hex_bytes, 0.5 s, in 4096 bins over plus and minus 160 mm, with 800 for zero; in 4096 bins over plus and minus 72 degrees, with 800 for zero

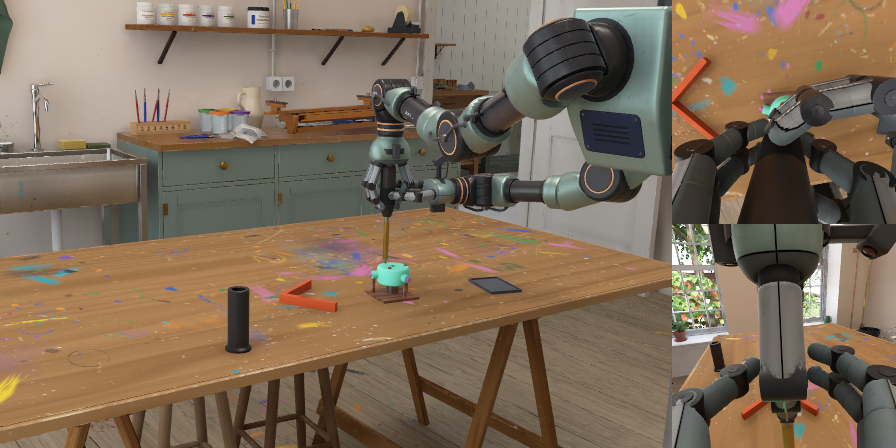R 128 328 1859, -95 0 -32, -32 -1 95, 39, tips 0 -28 145, 12 29 146, -12 28 146. L 124 348 1859, 0 100 1, 95 -1 33, 22, tips 0 20 145, 12 -20 147, -12 -20 147. Base. Camera 553, 1 21 98, 100 -3 0

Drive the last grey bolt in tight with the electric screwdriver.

7FF7F880E80280180FBAF80083C7F68007DB7F88007E47FD800800800800800800F1A800800800800800800800800800800800800
